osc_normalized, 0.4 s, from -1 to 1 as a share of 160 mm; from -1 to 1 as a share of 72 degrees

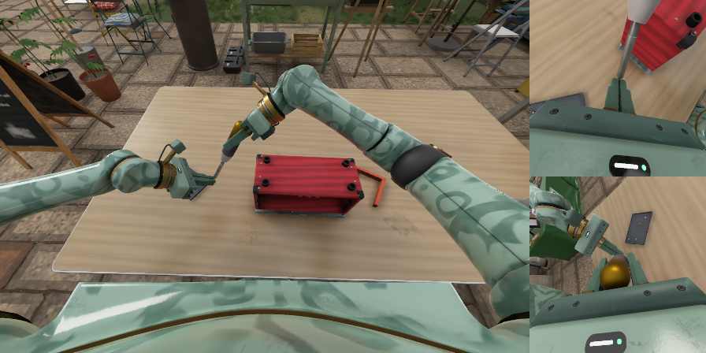R 471 89 246, -16 77 -62, 91 -14 -39, 34. L 424 168 128, 33 -60 -73, -87 -49 0, 2. Base. Head 0 57. Camera 140 0 590, 54 0 -84, 0 -100 0

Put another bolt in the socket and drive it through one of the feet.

[-0.006, 0.004, -0.003, 0.039, -0.075, 0.118, 0.57, 0.000, 0.000, 0.000, 0.000, 0.000, 0.000, 1.00, 0.000, 0.000, 0.000, 0.000, 0.000]
